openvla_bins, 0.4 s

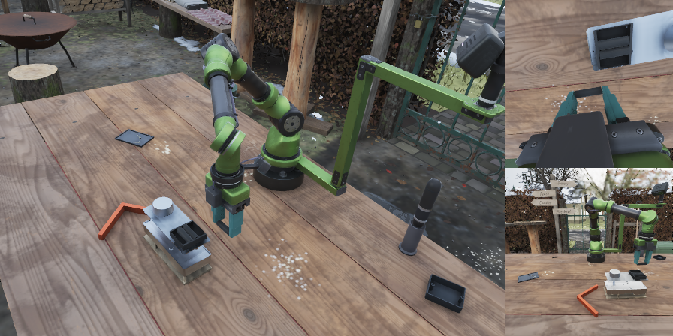R -58 125 893, -5 81 58, -66 -46 59, 49. Camera 756, 7 -82 -56

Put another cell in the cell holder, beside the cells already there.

81 116 129 124 129 131 106
